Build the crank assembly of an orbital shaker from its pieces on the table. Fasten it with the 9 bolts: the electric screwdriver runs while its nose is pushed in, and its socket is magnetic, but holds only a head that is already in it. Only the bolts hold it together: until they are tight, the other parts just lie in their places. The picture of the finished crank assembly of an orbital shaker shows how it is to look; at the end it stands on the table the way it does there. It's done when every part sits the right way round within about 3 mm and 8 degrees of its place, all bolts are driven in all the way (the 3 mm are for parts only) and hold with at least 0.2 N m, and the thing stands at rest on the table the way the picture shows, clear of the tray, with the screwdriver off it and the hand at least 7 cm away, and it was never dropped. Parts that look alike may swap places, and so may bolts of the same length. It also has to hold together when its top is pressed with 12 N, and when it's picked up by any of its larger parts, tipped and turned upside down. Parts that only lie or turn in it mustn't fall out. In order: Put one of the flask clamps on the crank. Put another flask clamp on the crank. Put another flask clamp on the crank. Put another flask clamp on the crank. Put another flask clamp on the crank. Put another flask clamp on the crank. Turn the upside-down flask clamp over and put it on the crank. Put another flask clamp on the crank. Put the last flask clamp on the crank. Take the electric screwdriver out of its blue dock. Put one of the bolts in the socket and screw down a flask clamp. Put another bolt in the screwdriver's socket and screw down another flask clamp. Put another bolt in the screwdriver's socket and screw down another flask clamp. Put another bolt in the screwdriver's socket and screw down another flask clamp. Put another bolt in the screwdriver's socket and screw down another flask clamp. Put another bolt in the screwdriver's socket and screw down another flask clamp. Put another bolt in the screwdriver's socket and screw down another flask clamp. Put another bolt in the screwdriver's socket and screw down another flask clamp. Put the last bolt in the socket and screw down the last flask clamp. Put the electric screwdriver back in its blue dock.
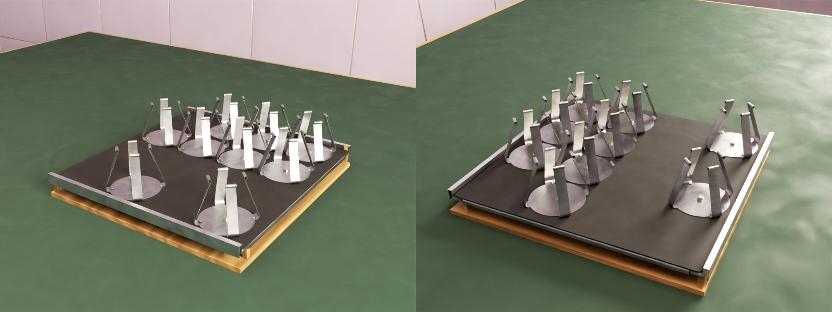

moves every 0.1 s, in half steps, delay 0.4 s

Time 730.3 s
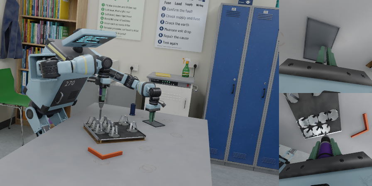C512 R460611685500600500544500410033e392569651 L544665779499600501422500437009e499607841

L505500505500570500500
L505500505500570500500
L505500505500570500500
L506500503500570500500
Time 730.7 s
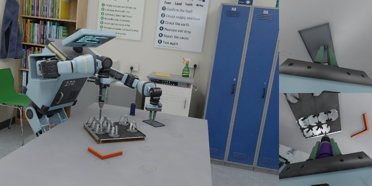C512 R460611685500600500544500410033e392569651 L545665780499600500402499478014e499606841

L506498503500568500505
L504498500500566500500
L504500502500552500500
L502500502500536500497
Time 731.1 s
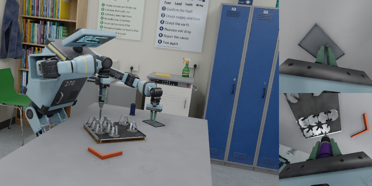C512 R460611685500600500544500410033e392569651 L546665781499600501407499536011e500604841

L502500502500518500500
L500500502500506500500
L500500500
L500500500
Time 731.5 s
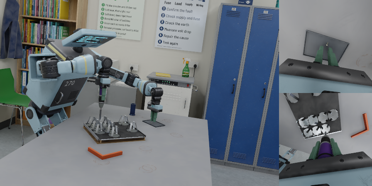C512 R460611685500600500544500410033e392569651 L547665781499600501433499574016e500603841

hold
hold
hold
hold
hold
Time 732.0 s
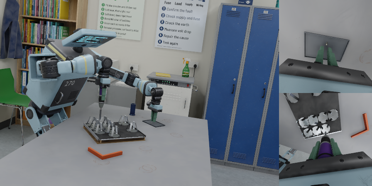C512 R460611685500600500544500410033e392569651 L548665782499600501440499580013e500603841

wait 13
L500500500500496500500
L498500500500484500500
L496500498500468500500
L496500498500450500500
L494502497500436500503
L494502497500430500500
L495500495500430500497
